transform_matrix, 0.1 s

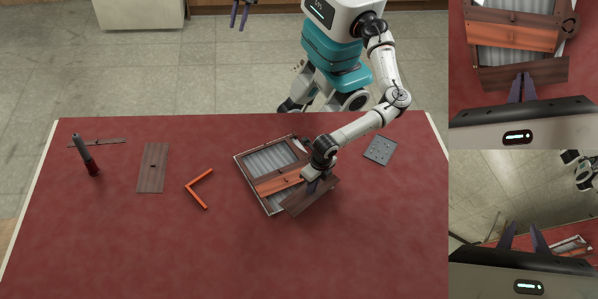R 397 -245 240, 35 24 -91, -57 82 0, 40. L 464 577 80, 0 -1 -100, -96 -28 0, 7. Base. Camera 1011 1109 1235, -22 -57 -79, -92 39 -2
right matrix: -0.742 -0.575 0.346 0.397 -0.520 0.818 0.244 -0.245 -0.424 0.001 -0.906 0.240; gripper: 0.040
left matrix: 0.278 -0.961 0.001 0.464 -0.961 -0.278 -0.006 0.577 0.006 0.001 -1.000 0.080; gripper: 0.007
base: 0.000 0.000 0.000

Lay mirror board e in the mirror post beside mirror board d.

right matrix: -0.741 -0.575 0.346 0.397 -0.520 0.818 0.245 -0.245 -0.424 0.002 -0.905 0.240
left matrix: 0.089 -0.996 0.004 0.497 -0.996 -0.089 0.002 0.553 -0.002 -0.004 -1.000 0.077; gripper: 0.000
